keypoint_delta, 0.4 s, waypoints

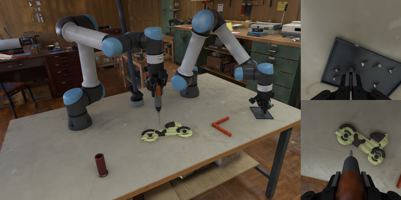R 6 400 912, 0 100 -1, 76 0 65, 35. L 649 649 1096, 15 99 4, -25 0 97, 2. Camera 1445, -3 44 90, 100 7 0

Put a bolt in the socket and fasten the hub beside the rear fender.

R500499500526500522474500478 L468449483476502496472503504
